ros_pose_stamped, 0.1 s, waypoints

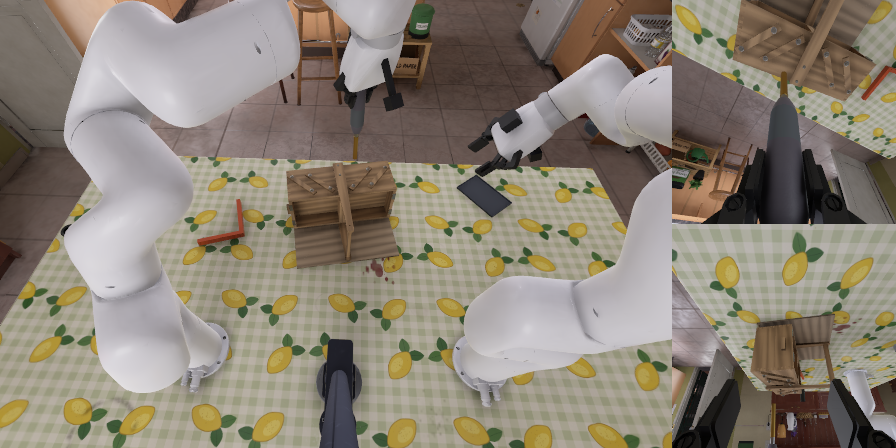R 480 -326 254, 0 57 -82, -100 -1 0, 75. L 505 -20 402, 28 17 -94, -53 85 -1, 31. Camera -89 3 796, 55 2 -83, 4 -100 0
right_pose: {position: {x: 0.4804, y: -0.3264, z: 0.2537}, orientation: {x: -0.677, y: 0.672, z: 0.213, w: 0.212}}
right_gripper: {position: 0.0748}
left_pose: {position: {x: 0.5054, y: -0.0201, z: 0.4020}, orientation: {x: -0.274, y: 0.947, z: 0.041, w: 0.161}}
left_gripper: {position: 0.0312}

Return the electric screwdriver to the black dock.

right_pose: {position: {x: 0.4802, y: -0.3264, z: 0.2537}, orientation: {x: -0.677, y: 0.672, z: 0.213, w: 0.211}}
left_pose: {position: {x: 0.4798, y: 0.0757, z: 0.4075}, orientation: {x: -0.560, y: 0.812, z: 0.092, w: 0.137}}
left_gripper: {position: 0.0011}
